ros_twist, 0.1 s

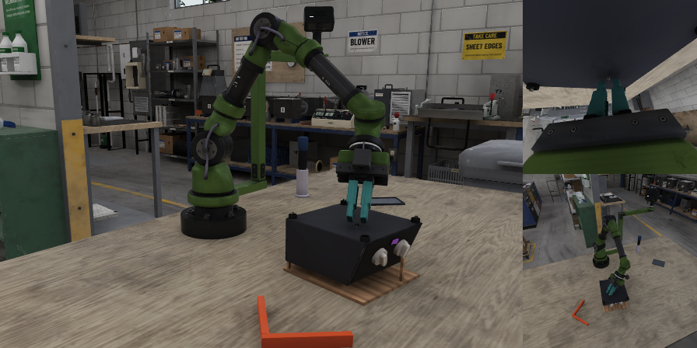R 440 -63 138, 22 -58 -79, 93 36 0, 13. Camera 821 -805 378, -62 76 -20, 77 64 0

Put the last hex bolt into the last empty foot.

twist: {linear: {x: -0.005, y: 0.010, z: 0.001}, angular: {x: -0.52, y: -0.19, z: 0.00}}
gripper: {position: 0.013}
